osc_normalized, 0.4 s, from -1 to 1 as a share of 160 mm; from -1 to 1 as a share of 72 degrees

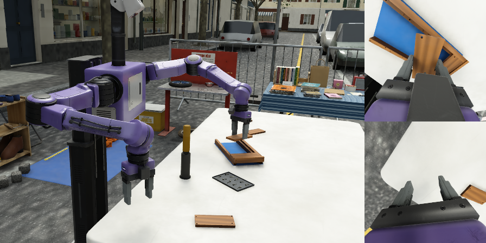R 320 -548 848, 0 0 -100, 68 74 0, 66. L 610 156 859, 2 -4 -100, 76 -65 4, 58. Base. Camera 635 -1515 1392, -18 94 -28, 98 19 3

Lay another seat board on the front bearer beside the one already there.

[0.000, 0.000, 0.000, 0.000, 0.000, 0.000, -0.40, 0.045, -0.195, -0.127, -0.001, -0.011, -0.249, -0.02, 0.000, 0.000, 0.000]
